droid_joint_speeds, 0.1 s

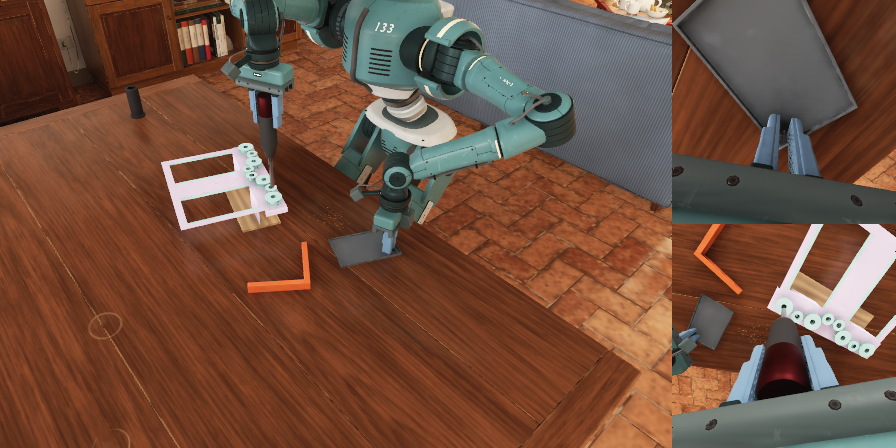R joints 107 -7 -88 56 -75 99 41, 485 86 1046, 0 0 -100, 39 -92 0, 38. L joints 101 75 -128 122 -103 66 -21, 340 336 776, 0 -1 -100, -93 -36 1, 11. Torso joints 333. Base. Camera 1015 897 1554, -52 -57 -64, -75 66 2

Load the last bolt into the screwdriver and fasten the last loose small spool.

[0.00, 0.00, 0.00, 0.00, 0.00, 0.00, 0.00, 0.75, 0.00, 0.00, 0.00, 0.00, 0.00, 0.00, 0.00, 1.00, 0.000, 0.000, 0.000, 0.00]
